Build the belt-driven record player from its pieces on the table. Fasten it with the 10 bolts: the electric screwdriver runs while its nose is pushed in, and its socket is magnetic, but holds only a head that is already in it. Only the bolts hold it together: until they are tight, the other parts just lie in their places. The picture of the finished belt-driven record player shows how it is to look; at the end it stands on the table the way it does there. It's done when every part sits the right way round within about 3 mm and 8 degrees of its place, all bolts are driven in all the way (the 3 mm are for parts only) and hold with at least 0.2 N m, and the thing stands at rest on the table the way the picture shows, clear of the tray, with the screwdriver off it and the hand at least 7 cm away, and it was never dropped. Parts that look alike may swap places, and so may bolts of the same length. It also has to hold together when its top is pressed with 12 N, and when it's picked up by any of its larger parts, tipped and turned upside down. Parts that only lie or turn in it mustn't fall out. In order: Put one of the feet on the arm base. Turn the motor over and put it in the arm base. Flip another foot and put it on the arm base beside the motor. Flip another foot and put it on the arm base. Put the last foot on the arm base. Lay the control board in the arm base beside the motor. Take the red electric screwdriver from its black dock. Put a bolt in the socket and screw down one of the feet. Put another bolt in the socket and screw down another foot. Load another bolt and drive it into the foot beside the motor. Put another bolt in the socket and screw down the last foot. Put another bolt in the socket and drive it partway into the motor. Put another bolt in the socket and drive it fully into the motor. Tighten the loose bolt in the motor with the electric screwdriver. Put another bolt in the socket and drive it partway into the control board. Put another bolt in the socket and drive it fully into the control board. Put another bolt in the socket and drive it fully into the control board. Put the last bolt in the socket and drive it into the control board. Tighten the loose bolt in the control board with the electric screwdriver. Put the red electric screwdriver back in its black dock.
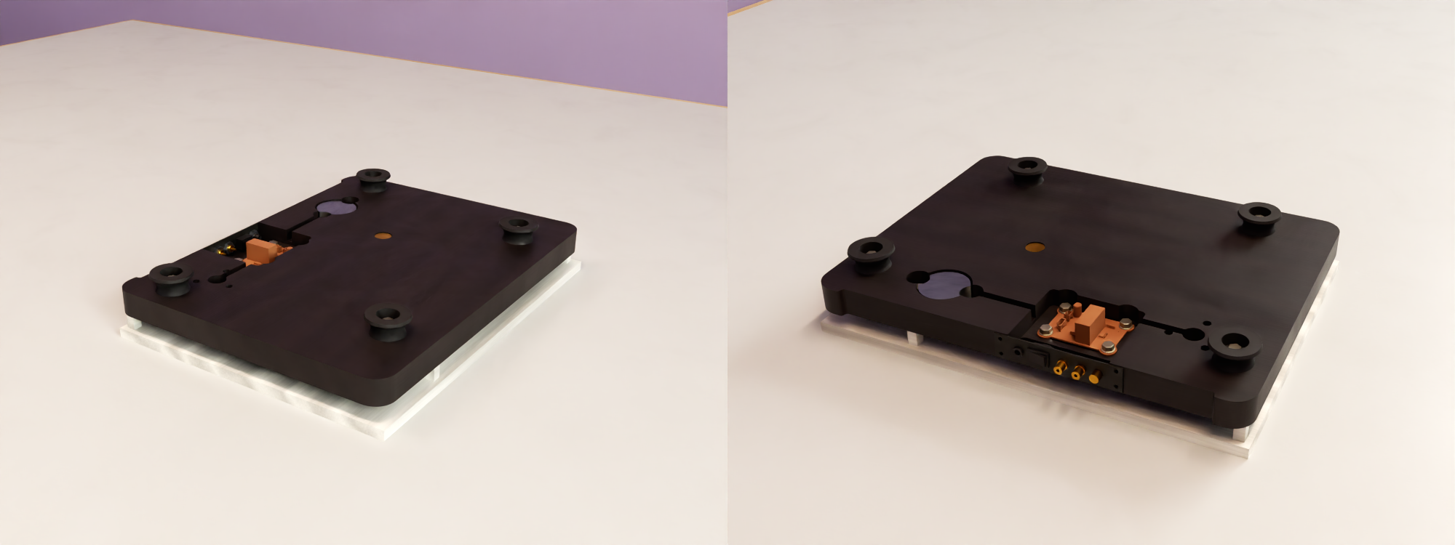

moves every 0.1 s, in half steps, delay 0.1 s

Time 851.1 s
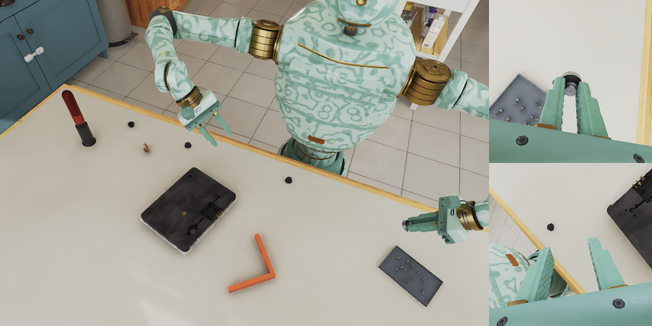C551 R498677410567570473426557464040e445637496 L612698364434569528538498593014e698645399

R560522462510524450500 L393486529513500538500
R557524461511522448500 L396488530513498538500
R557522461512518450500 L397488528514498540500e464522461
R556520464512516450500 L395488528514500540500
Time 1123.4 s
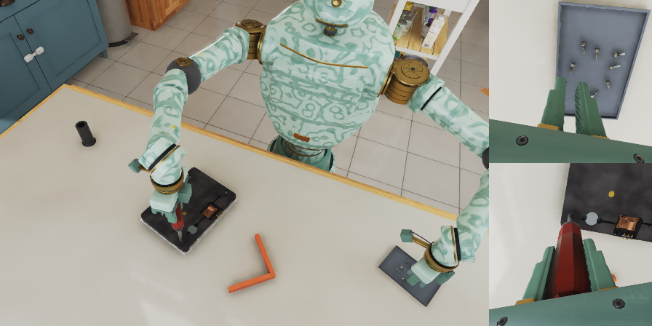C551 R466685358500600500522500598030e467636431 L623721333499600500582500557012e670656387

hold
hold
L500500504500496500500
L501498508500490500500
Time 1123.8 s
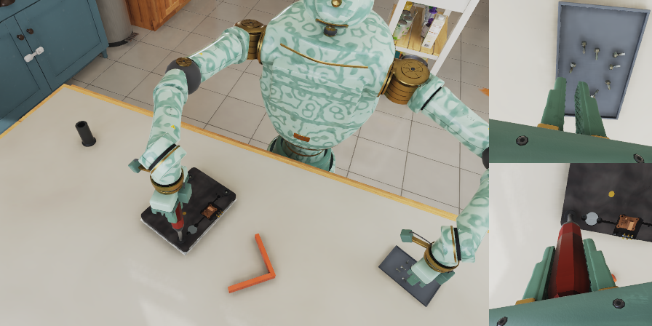C551 R466685358500600500522500598030e467636431 L623721333499600500582500558012e670656387

L504496516500476500500
L505496524500460500497
L505498528500448500509
L504498531500442500500
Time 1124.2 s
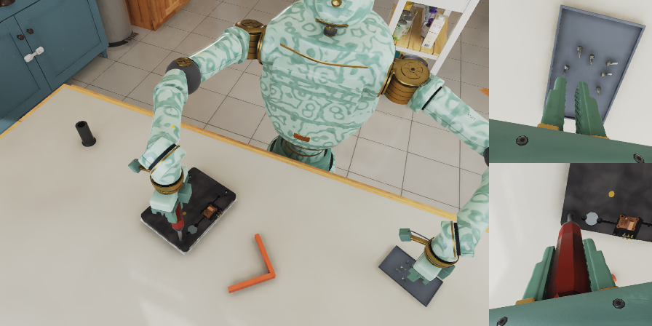C551 R466685358500600500522500598030e467636431 L624720338499600500562501578012e674656390

L503502529500446500500
L505506522500454500500
L504508514502468499500
L502508506502482499500
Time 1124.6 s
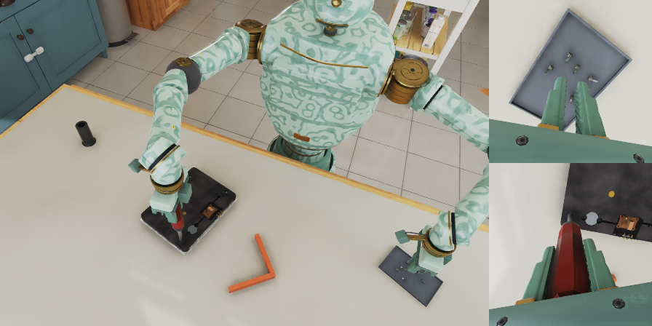C551 R466685358500600500522500598030e467636431 L625721343499600499535501594011e677656393

L501504502500492500500
hold
hold
hold
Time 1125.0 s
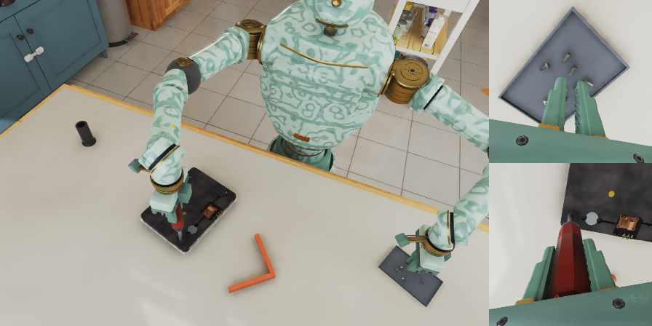C551 R466685358500600500522500598030e467636431 L625722343499600500529500596011e677656393

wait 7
L498504501
L498510501
L498518501500498500500
L498524501500496500500
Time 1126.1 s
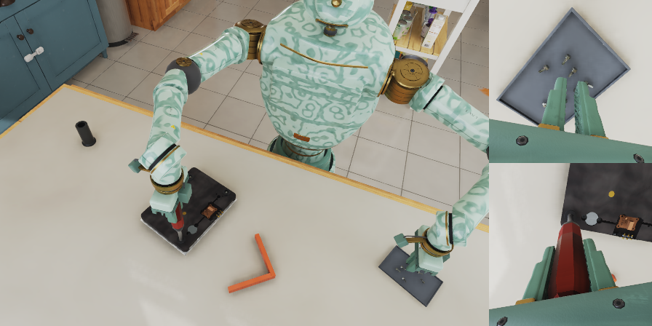C551 R466685358500600500522500598030e467636431 L625724343499600500529500596011e676657393

L499524498
L499518498
L497510499
L498506501
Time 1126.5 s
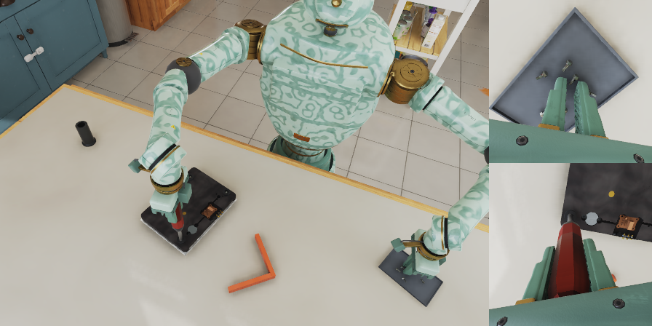C551 R466685358500600500522500598030e467636431 L625728343499600500528500596011e676659393

hold
hold
L500500500500500500497
hold
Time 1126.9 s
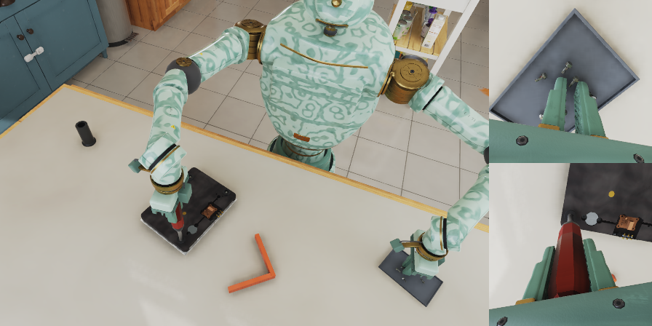C551 R466685358500600500522500598030e467636431 L625728343499600500528500596006e676659393

L500500500500500500497
hold
hold
hold
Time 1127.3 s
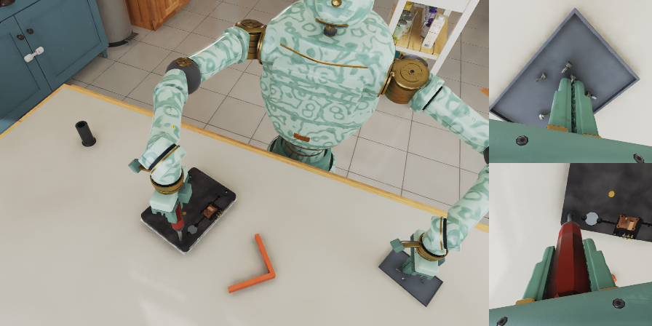C551 R466685358500600500522500598030e467636431 L625728343499600500528500596002e676659393

hold
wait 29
L498490501
L498474501
L486456504501500502500
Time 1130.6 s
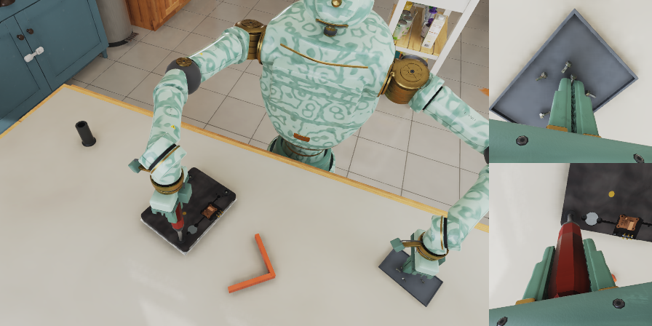C551 R466685358500600500522500598030e467636431 L625726343499600500528500596002e676658393

L468440507502500504500
L444444510503500507500
L418460512505502513500
L402478515507502517500
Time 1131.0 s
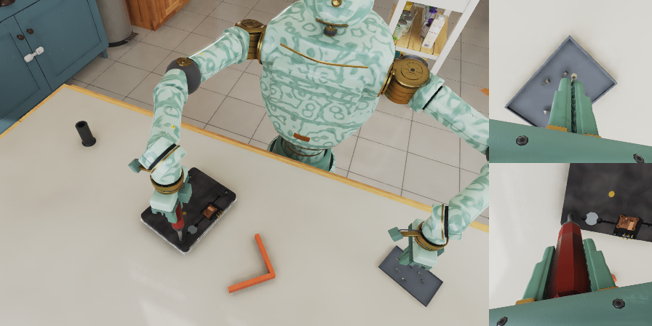C551 R466685358500600500522500598030e467636431 L613715345493600502528500596002e673656390

L393488518508504518500
L392492521508504518500
L397494519508502518500
L399498518508502518500
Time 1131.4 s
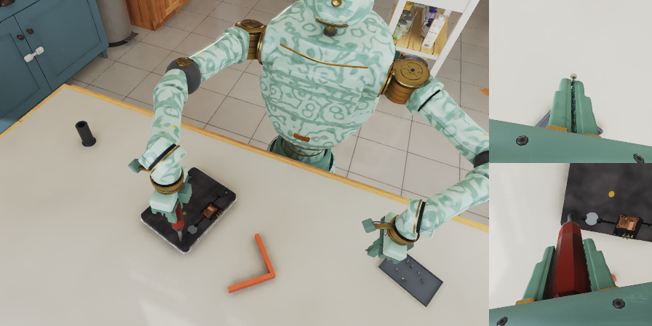C551 R466685358500600500522500598030e467636431 L590713349481598508530498595002e663660383

L398498521506502519500
L396496521506502519500
L396498521508502518500
L395498519506504519500
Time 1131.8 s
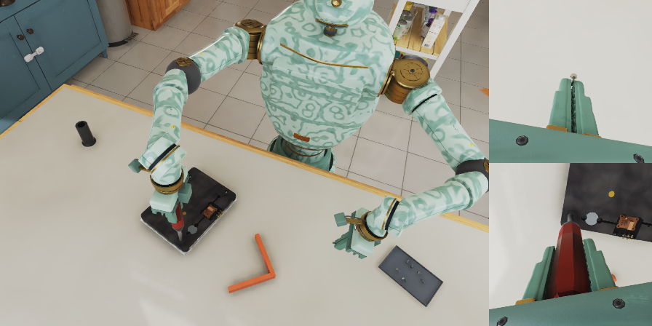C551 R466685358500600500522500598030e467636431 L565712354466593514533497595002e650666378

L395498519506502519500
L395496519506502519500
L395496519506502519500
L395496519504502520500
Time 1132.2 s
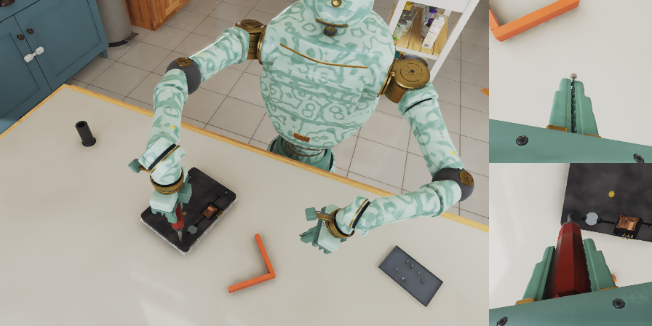C551 R466685358500600500522500598030e467636431 L545712358456588519535497594002e636671375

L394498520505502522500
L392500521507502521500
L396500521506502519500
L398500521503502518500
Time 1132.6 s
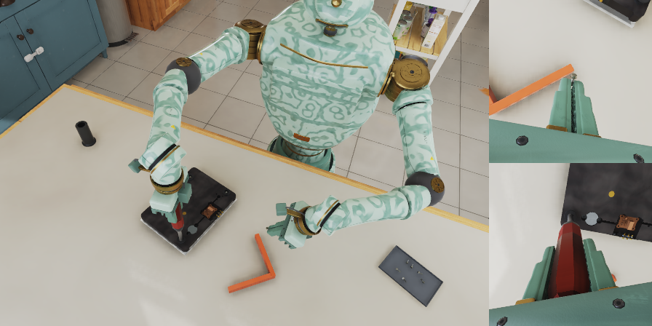C551 R466685358500600500522500598030e467636431 L522711363444579524537498593002e620676376

L397502519504500520500
L397502519504500520500
L397500519504502520500
L397504519503502518500
